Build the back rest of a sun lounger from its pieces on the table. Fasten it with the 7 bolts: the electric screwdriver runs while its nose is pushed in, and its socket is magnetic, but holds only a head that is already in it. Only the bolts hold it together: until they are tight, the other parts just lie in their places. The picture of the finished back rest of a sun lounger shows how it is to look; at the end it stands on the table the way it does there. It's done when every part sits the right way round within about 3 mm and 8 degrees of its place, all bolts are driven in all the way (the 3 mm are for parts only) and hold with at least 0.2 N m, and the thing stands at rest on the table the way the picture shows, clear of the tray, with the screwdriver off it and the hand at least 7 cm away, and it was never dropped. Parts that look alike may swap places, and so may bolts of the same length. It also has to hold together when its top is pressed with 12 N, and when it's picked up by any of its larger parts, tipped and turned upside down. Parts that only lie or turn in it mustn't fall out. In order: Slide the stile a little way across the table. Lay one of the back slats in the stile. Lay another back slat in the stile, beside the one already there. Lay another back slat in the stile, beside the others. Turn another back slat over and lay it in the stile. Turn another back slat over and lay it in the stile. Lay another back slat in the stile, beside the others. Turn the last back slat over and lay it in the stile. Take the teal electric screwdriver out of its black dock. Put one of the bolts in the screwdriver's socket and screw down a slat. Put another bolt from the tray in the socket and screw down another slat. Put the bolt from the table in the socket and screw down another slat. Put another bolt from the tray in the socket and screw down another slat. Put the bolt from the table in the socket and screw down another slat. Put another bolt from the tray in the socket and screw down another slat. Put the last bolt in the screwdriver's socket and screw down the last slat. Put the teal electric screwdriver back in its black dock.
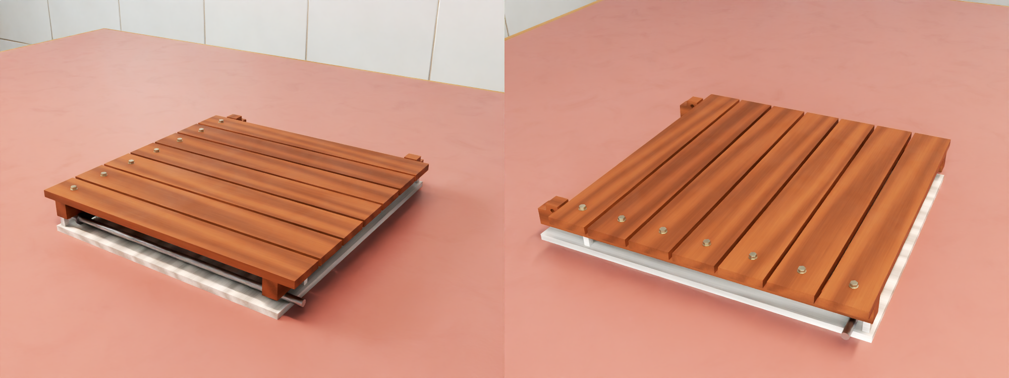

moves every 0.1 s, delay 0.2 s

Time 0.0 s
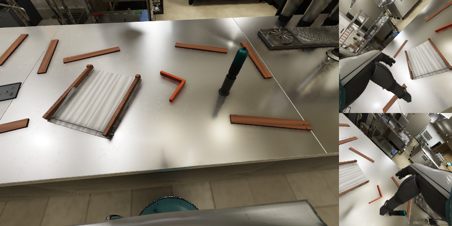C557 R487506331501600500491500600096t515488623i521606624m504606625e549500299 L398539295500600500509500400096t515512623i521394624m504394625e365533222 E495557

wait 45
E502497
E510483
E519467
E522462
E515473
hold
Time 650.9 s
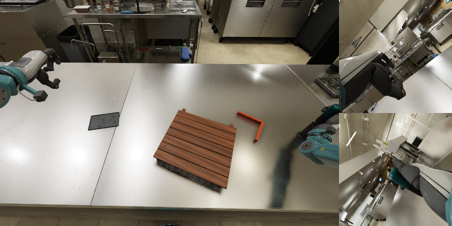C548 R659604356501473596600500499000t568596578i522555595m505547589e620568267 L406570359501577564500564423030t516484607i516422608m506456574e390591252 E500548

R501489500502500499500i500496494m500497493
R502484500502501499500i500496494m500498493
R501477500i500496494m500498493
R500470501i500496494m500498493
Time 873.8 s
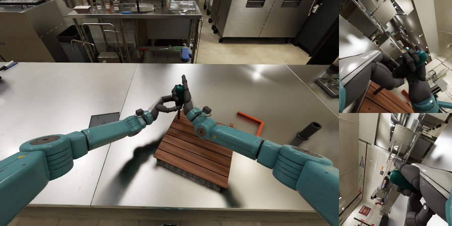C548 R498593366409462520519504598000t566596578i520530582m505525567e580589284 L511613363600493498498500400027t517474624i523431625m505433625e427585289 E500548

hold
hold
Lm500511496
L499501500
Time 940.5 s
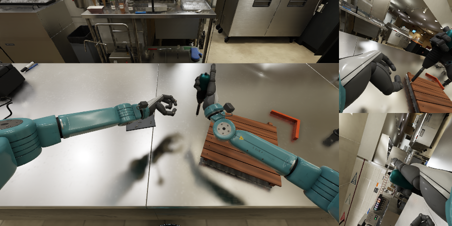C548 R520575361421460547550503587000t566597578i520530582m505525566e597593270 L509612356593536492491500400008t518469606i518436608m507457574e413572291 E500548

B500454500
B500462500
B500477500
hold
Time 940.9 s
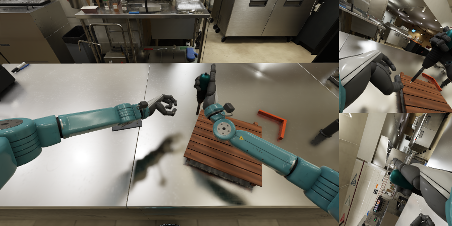C548 R520575361421460547550503587000t566597578i520530582m505525566e596593270 L509612356593537492491500400008t518469606i518436608m507457574e411572291 E500548

hold
hold
hold
hold
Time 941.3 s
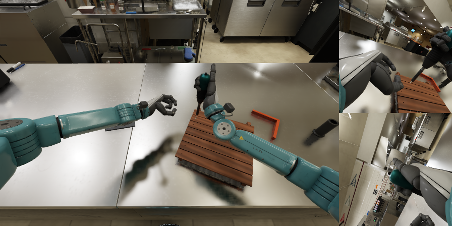C548 R520575361421460547550503587000t566597578i520530582m505525566e597592270 L509612357593537492491500400008t518469606i518436608m507457574e412572291 E500548

hold
hold
hold
hold
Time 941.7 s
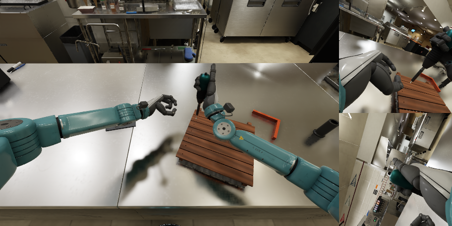C548 R520575361421460547550503587000t566597578i520530582m505525566e596593270 L509612356593537492491500400008t518469606i518436608m507457574e412572291 E500548

hold
hold
hold
hold
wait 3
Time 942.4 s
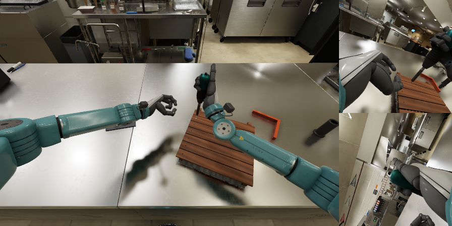C548 R520575361421460547550503587000t566597578i520530582m505525566e596593270 L509612356593537492491500400008t518469606i518436608m507457574e412572291 E500548

R500501500 L500502500
R500505499 L500506499
R499511499 L499511499
R499517500 L499516499
R499520500 L499519500
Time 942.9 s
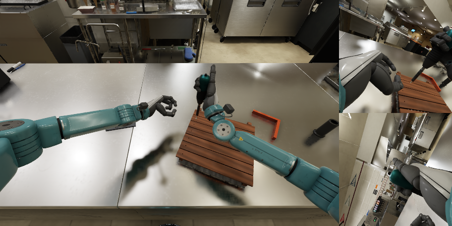C548 R520576361421460547550503587000t566597578i520530582m505525566e596593270 L509614356593537492491500400008t518469606i518436608m507457574e412573291 E500548

R499521500500500500500 L498520500
R499517500 L498517500500499501500
R499512500 L499512500
R499507500 L499507500
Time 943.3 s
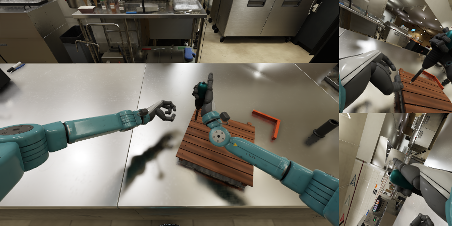C548 R520585361421459547550503587000t566597578i520530582m505525566e594595269 L508622356593537492491500400008t518469606i518436608m507457574e415576290 E500548

hold
hold
L500500500
hold
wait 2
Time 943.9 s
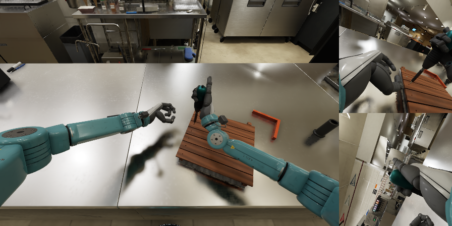C548 R520587361421459546550503587000t566597578i520530582m505525566e593596269 L508625356592537493492500400008t518469606i518436608m507457574e416578290 E500548

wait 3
Li500500501
Lt500504505i499495507m499500505
Lt500516515i499481516m498494524
Lt501530517i501467515m498470544
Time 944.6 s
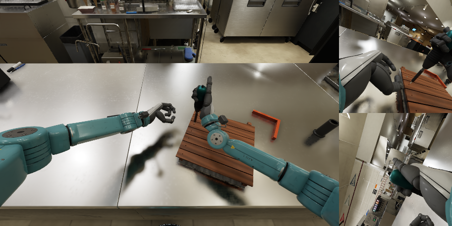C548 R520587361421459547550503587000t566597578i520530582m505525566e593596269 L508625356592537493492500400008t518469606i518436608m507457574e416578290 E500548

Lt500533511i500468507m501446542
Lt499525503i502486502m500444526
Lt497513499m499465506
Lt498506499i502497500m499484500
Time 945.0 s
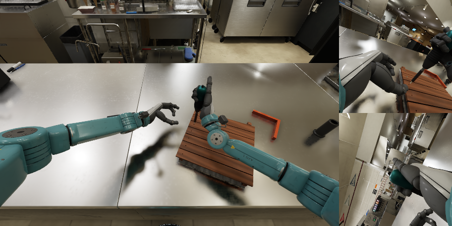C548 R520587361421459547550503587000t566597578i520530582m505525566e593596269 L508625356592537493492500400053t518492624i519405625m506444611e416578290 E500548

hold
hold
hold
hold
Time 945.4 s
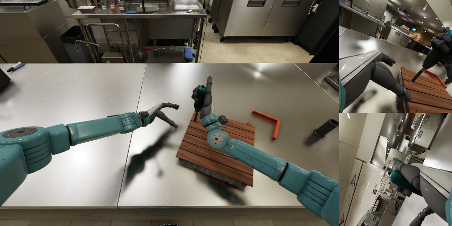C548 R520587361421459547550503587000t566597578i520530582m505525566e593596269 L508625356592537493492500400096t516512623i521395625m505394625e416578290 E500548

hold
hold
hold
hold
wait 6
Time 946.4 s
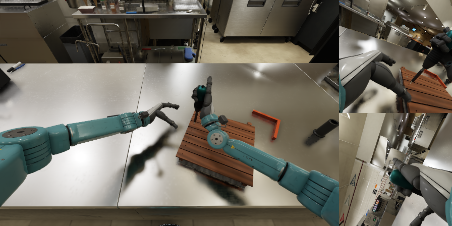C548 R520587361421459547550503587000t566597578i520530582m505525566e593596269 L508625356592537493492500400096t516512623i521396625m504394625e416578290 E500548

hold
hold
hold
hold
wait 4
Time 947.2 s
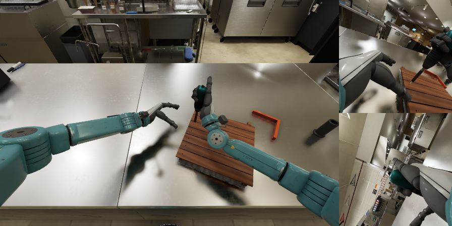C548 R520587361421459547550503587000t566597578i520530582m505525566e593596269 L508625356592537493492500400096t516512623i521396625m504394625e416578290 E500548

hold
hold
hold
hold
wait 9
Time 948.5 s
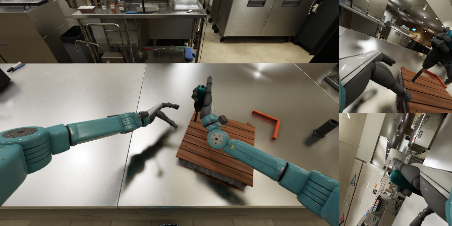C548 R520587361421459547550503587000t566597578i520530582m505525566e593596269 L508625356592537493492500400096t516512623i521396625m504394625e416578290 E500548

hold
hold
hold
hold
hold
